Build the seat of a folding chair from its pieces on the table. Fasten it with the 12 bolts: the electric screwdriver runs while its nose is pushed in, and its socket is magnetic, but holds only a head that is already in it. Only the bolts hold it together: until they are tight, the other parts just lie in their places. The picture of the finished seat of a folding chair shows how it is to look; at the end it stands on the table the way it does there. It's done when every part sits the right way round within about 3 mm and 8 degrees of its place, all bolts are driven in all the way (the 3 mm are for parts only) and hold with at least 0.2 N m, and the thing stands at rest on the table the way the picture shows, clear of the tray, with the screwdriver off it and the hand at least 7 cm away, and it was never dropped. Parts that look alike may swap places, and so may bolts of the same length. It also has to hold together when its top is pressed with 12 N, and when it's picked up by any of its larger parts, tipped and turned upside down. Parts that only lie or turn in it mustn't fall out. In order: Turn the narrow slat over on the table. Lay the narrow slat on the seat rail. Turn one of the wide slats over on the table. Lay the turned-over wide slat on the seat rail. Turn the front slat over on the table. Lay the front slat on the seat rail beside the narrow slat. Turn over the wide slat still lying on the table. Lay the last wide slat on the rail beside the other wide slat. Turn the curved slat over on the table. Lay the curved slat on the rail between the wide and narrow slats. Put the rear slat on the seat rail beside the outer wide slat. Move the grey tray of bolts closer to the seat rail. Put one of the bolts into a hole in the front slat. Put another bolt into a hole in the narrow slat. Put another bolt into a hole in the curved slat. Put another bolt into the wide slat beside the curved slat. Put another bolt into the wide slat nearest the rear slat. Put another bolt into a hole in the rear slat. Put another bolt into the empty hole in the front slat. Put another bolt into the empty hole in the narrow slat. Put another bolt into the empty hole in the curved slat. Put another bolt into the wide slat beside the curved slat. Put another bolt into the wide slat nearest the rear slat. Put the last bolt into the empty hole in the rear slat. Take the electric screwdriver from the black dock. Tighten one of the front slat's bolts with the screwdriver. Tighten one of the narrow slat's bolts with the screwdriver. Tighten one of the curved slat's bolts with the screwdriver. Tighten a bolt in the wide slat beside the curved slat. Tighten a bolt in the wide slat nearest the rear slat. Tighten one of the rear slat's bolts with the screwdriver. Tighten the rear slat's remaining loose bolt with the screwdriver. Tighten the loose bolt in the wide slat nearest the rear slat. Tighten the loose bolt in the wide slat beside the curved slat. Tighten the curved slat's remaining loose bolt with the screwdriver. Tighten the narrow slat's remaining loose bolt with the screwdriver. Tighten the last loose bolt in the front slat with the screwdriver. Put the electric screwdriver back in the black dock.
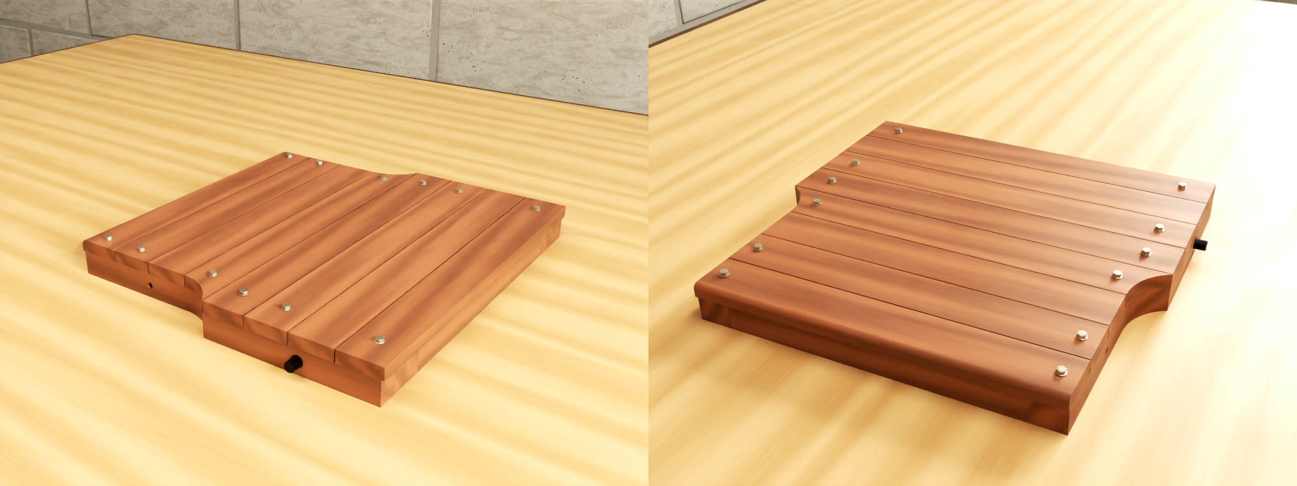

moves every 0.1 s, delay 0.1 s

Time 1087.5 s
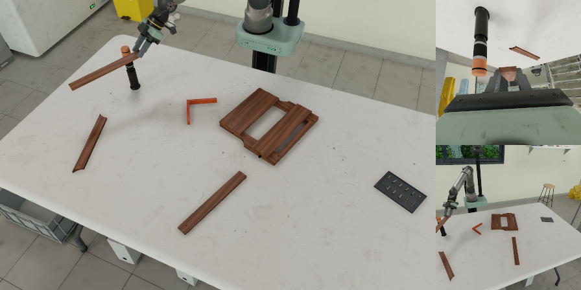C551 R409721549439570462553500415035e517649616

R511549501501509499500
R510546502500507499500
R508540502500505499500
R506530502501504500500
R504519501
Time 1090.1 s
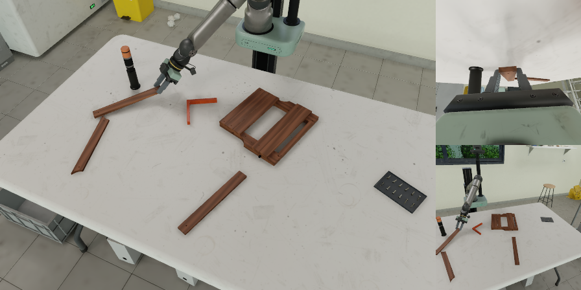C551 R423761542435572475537501407035e527668593

R520500487
R520500488
R521499489
R521499489
R521500489
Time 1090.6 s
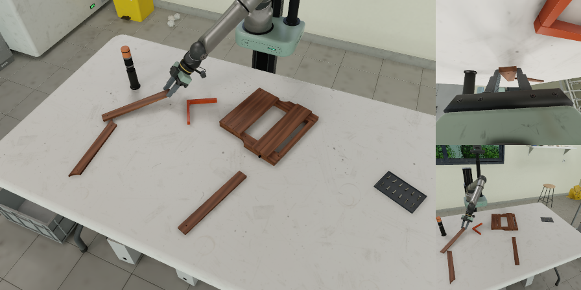C551 R435760535435572475537501407035e539671589

R520501489
R520500489
R521500488
R520500488
R521500487
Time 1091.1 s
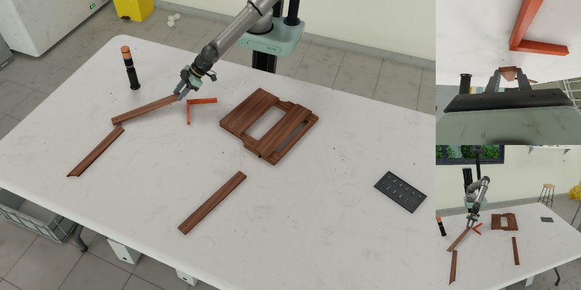C551 R446761529435572475537501407035e550674587

R520500487
R520501486e518510497
R518500486
R518500486
R512496496498499503500
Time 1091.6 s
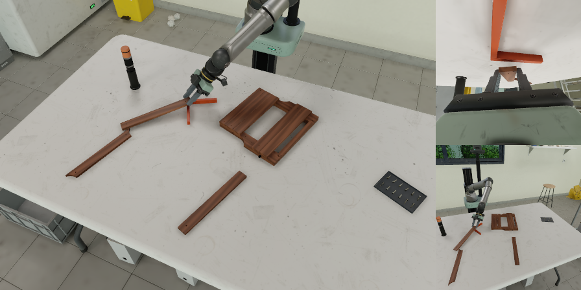C551 R457761522435572475537501407035e560679586

R504493508497498507500
R499491513496499508500
R499495508497500508500
R500498503498501506500
hold
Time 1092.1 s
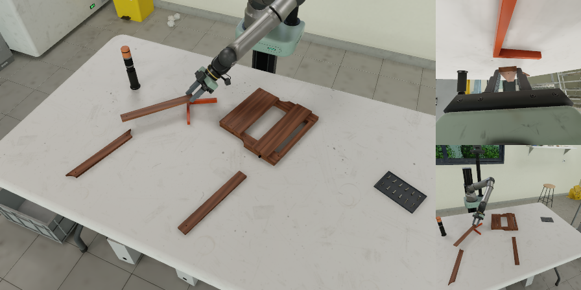C551 R459758525427562470538500407035e568680588

hold
hold
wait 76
R501497500
R502488501501500499500
R505478503501501497500
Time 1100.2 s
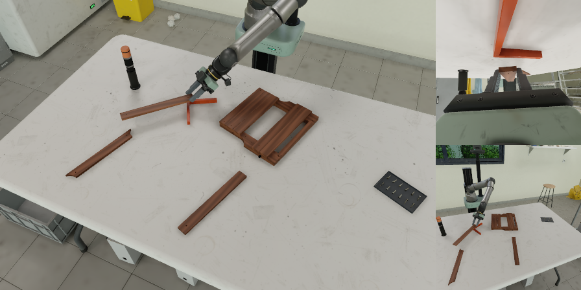C551 R459757525427561470537500407035e570681587

R513472508503502491500
R521469512505502486500e501470520
R524465515506503484500
R526463515506503483500
R525459515506503483500
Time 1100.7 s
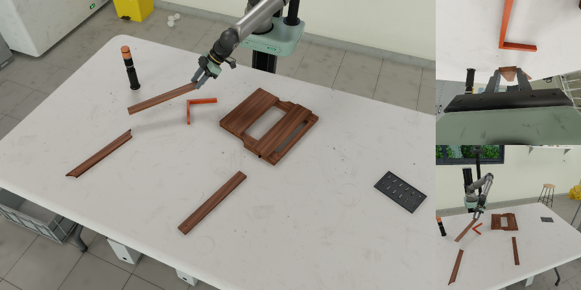C551 R467742530439576478534500406035e570668596

R525457514506503483500
R526458513506503483500
R526460514506503482500
R525462515506503482500
R525464515505503482500
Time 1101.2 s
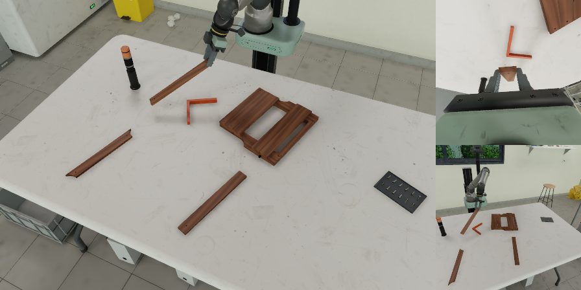C551 R481720538467594490529500404035e564654608

R526466515505503482500
R527467514505503482500
R527470513504503482500e487493506
R527473513504503482500
R527478513504503482500
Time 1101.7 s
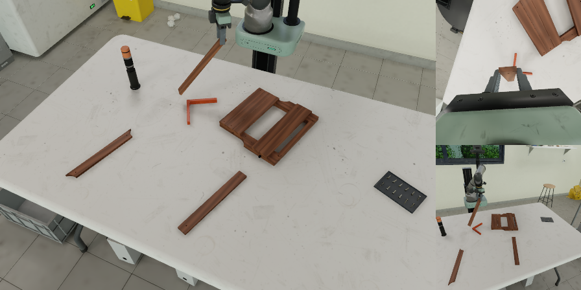C551 R494703545496600500524501403035e556647614

R525483513504503481500
R525488514504503481500
R526492513503503481500
R527495514503503482500
R526499514503503482500e490493512
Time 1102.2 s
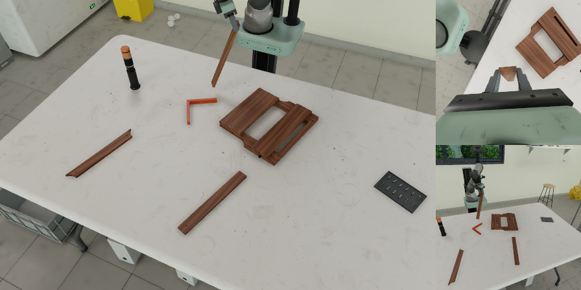C551 R510693553534594507518500402035e550644618

R526502514503503481500e487491515
R525504514503503481500e487491515
R525508513502503482500
R524512512502503482500
R518515512502503483500e492498504
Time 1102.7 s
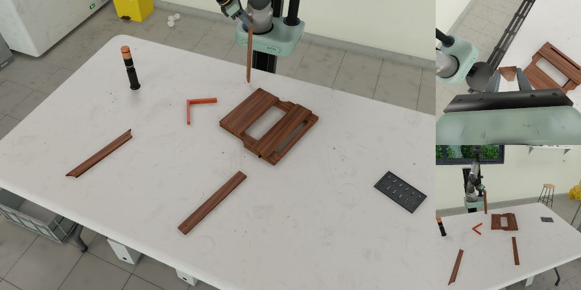C551 R524695561565576508512501401035e545640625

R507517510501502486500e487500501
R487513505e482503494
R470509499500500500500e480507488
R461507497500500504500e478508487
R461507496500500506500
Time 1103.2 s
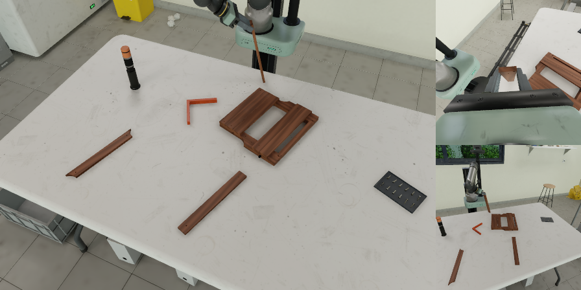C551 R525702565578562508509500400035e538641623

R462510495500500507500
R464512496499500507500
R464513497499500507500e481508493
R464514498499501508500
R463516497499501507500
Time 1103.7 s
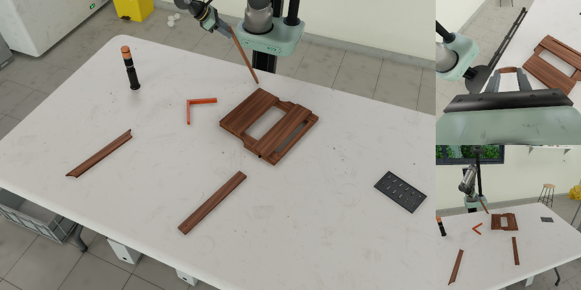C551 R502708563572569508510501400036e527646616

R465518496500500507500
R464520497500500507500
R465520498499500507500
R467522498499500507500
R469524498500500507500
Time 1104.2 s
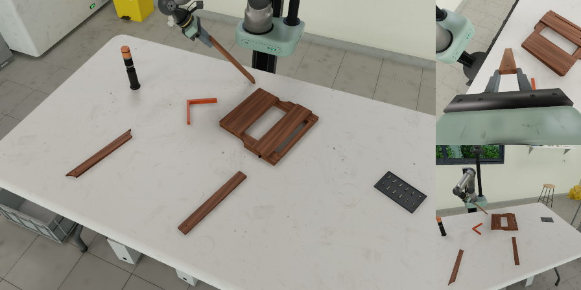C551 R482718561563577506509501400036e518654609

R471526498500500507500
R473527498499500507500
R476530499499500507500
R478533499499500506500
R481535498500500506500
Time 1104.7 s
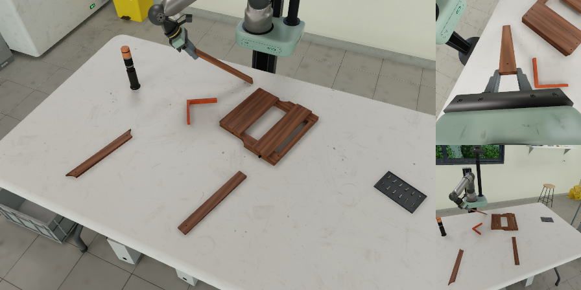C551 R467732560554584506509501400036e510662604

R483535498500500506500
R486536498499500506500
R488535498499500506500
R491530499500500506500e500512491
R493524500500500505500
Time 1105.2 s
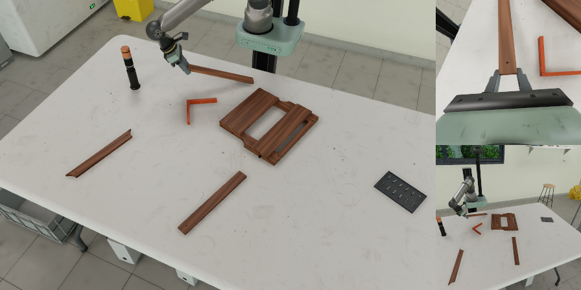C551 R458751559546589505509501400036e505670599

R495520500499500504500
R496518499499500504500
R497518499500500504500
R498518500500500504500
R497518500500500503500
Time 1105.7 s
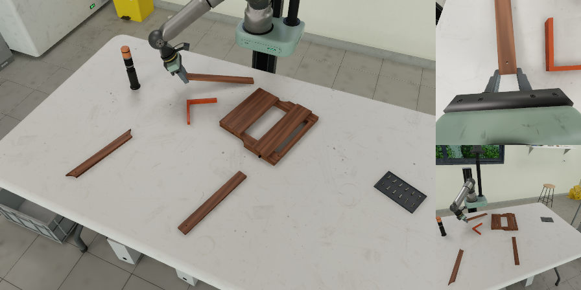C551 R455763559540592504509501400035e505674596

R498518499500500502500
R498516499
R500512500
R500507500500500501500
hold
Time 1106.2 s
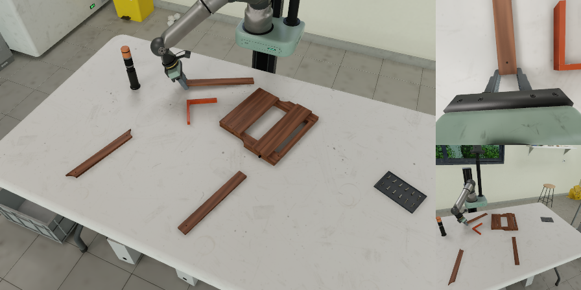C551 R454772559537593504509501400035e505677594

hold
hold
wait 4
R500500500500500500519
hold
hold
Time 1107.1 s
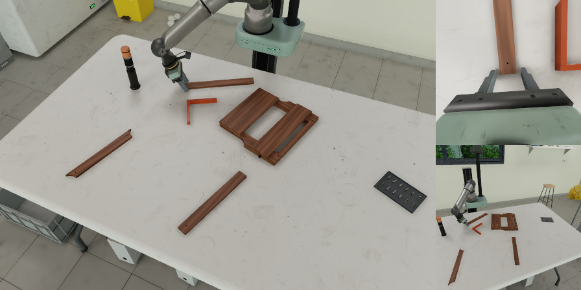C551 R454772559537593504509501400054e505677594

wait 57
R500499500
R500493500
R501487501e505494500
R507486501500500501500
R515488501500500503505
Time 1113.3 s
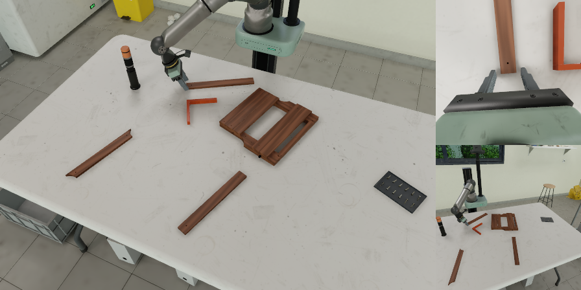C551 R454770559537593504509501400054e506676594

R527491502500500506500
R537494503499500508500
R544495503499500509497
R545495505500500509500
R547495505500500510500
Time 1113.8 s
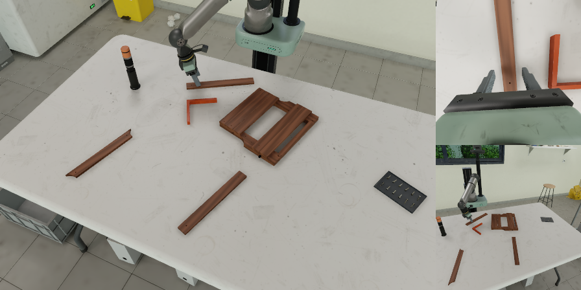C551 R467765560528596503508500400059e523662598

R547495506499500510500e546476519
R546494505500500509500
R544495504500500509500
R542496504499500509500
R538498505500500508500
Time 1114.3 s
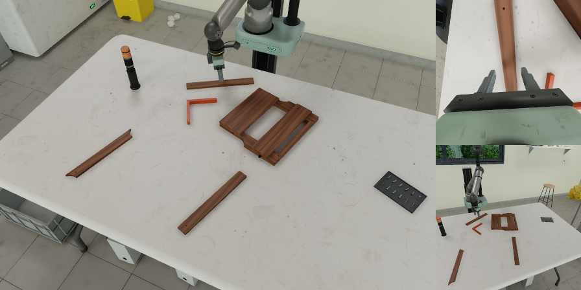C551 R493762563510600502508501400056e547649610

R525503503500500505500
R511509501
R503507500
hold
hold
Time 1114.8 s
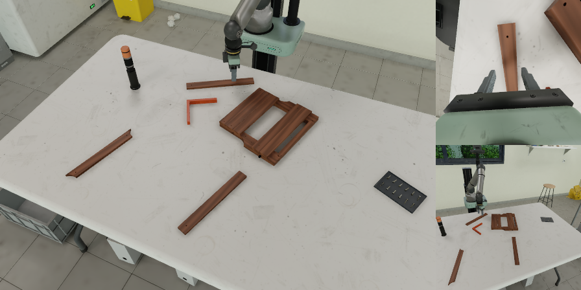C551 R507764565500600500508500400056e556647615

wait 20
R500501500
R500509499
R499517497
R499519497
R500515499500499501500
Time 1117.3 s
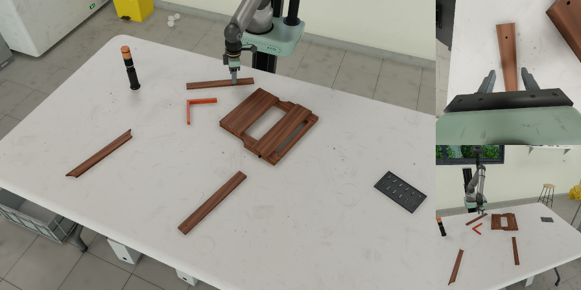C551 R507767564500600501508501400056e555649612

R501509500
R501503500500500500500
hold
hold
R500500500500500500466
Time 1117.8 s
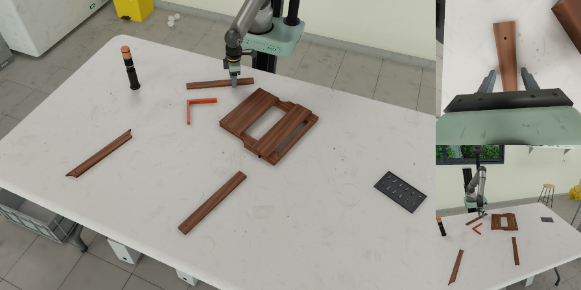C551 R507772564499600501509501400056e555651609

hold
hold
hold
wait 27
R499494500
R499486499
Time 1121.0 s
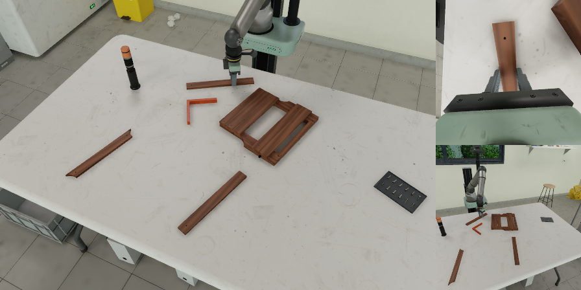C551 R507772564499600501509501400035e555651609

R502481496500499500500
R507482492500497500500e508496508
R513481484500494500500
R521480475500491500500
R525480468500488500500
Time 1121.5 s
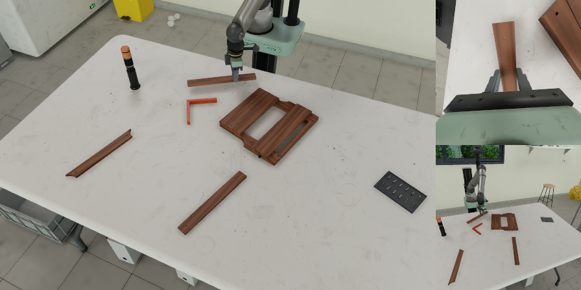C551 R509764561500600501512501401035e558648613

R528482465500487500500
R529486463500487500500
R530490462500486500500
R530494462500486500500
R530495462500486500500e510516484
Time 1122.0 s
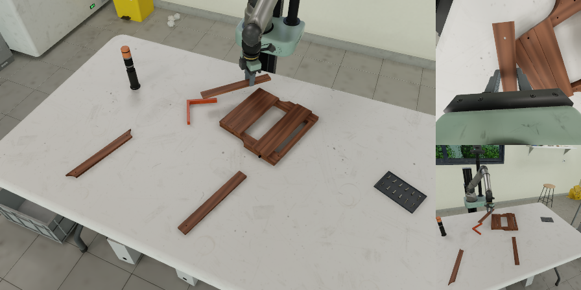C551 R525754541499600501538501407035e563651611

R530498462499486500500
R531502463499486500500
R529506464500486500500
R529510463500486500500
R528512464500487500500
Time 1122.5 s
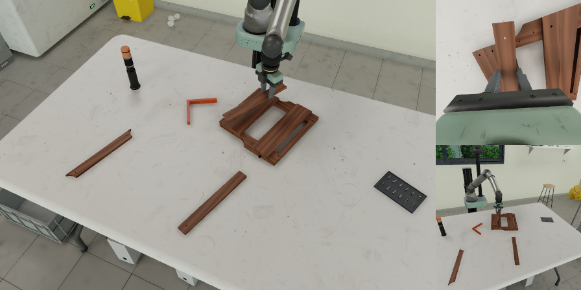C551 R542754520499600501561502421035e567662601

R526514468499488500500
R519514477499492500500
R510513487500496500500
R502509495
R500504499
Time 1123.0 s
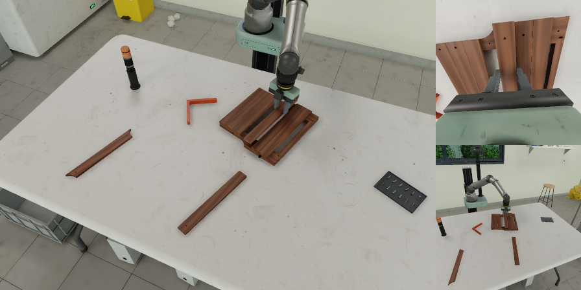C551 R554761505498600501574502433035e568675591

R500500500499500499500
hold
hold
hold
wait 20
R500501502500500501500e505501501
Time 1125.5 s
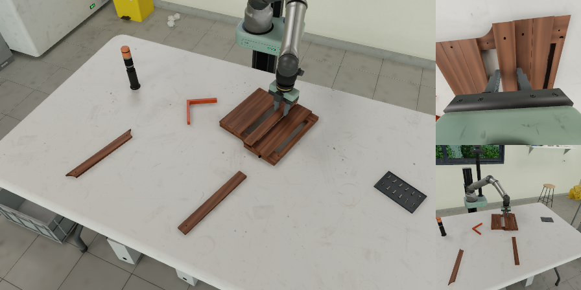C551 R554762505500600501574501433035e568675590

R500502505
R500503505
R498502502
R500503500
R500504500
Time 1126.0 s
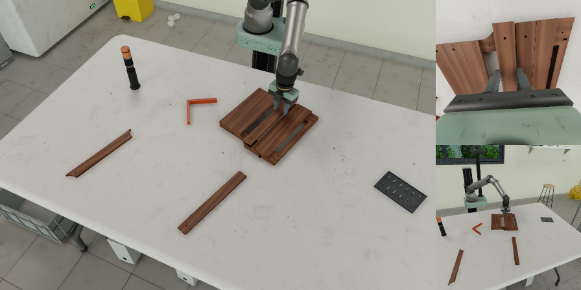C551 R554763507499600501574501433035e569675591

R500504501
R500504501
R500503500
hold
R500500500
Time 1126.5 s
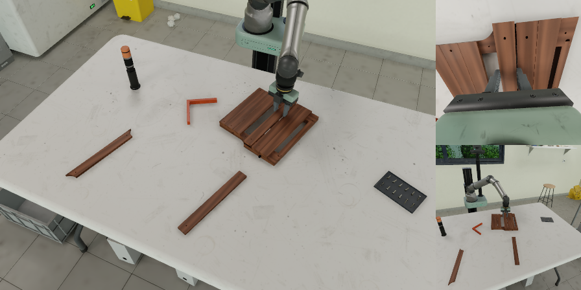C551 R554766507499600501574502433035e569675591

R501500500
hold
R501501500
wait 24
R500501499
R500501498500499500500
R500501497
hold
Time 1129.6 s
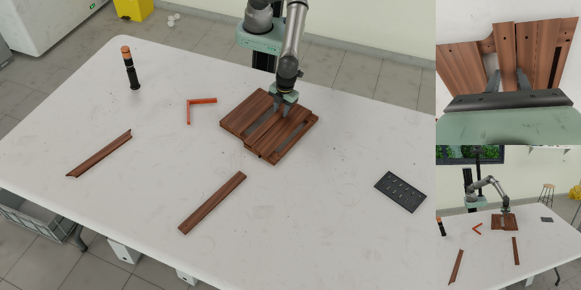C551 R554766507499600501575502434035e569676591

hold
hold
hold
hold
hold
hold
hold
hold
hold
hold
hold
hold
hold
hold
hold
hold
hold
hold
hold
hold
hold
hold
hold
hold
R500501498
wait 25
R500501498499501500515
R500501498499501500509
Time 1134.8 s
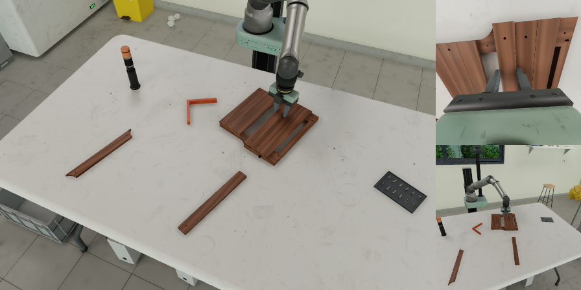C551 R554766506499600501575501434035e569676590

hold
hold
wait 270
R499498500
R499491499
R498486500501499500500
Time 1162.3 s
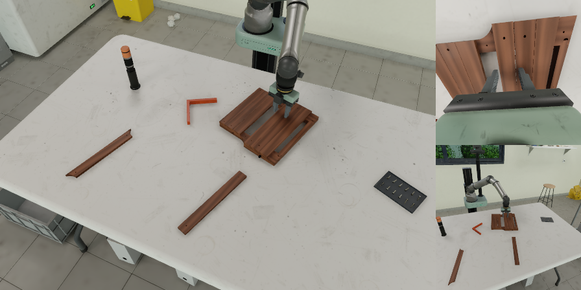C551 R554765506499600500574501433044e569676590

R494486504502494499500
R489490509503490498512
R485494513504486497500
R482496515505483497500
R479497515505482497500
